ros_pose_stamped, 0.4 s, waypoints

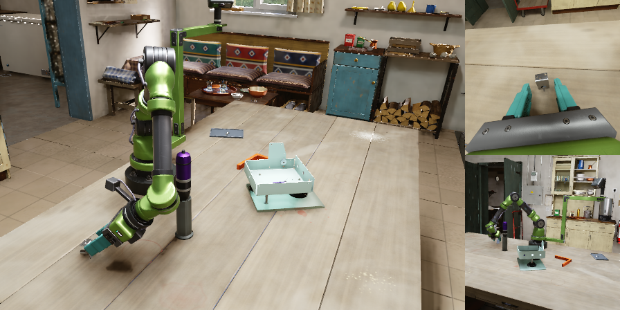R 104 -360 804, -73 -19 -65, -26 97 0, 47. Camera 668 -895 1361, -36 84 -41, 91 41 4
pose: {position: {x: 0.1038, y: -0.3602, z: 0.8042}, orientation: {x: 0.118, y: -0.901, z: 0.052, w: 0.415}}
gripper: {position: 0.0466}

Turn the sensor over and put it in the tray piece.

pose: {position: {x: 0.0862, y: -0.3651, z: 0.7882}, orientation: {x: 0.118, y: -0.901, z: 0.053, w: 0.415}}
gripper: {position: 0.0379}
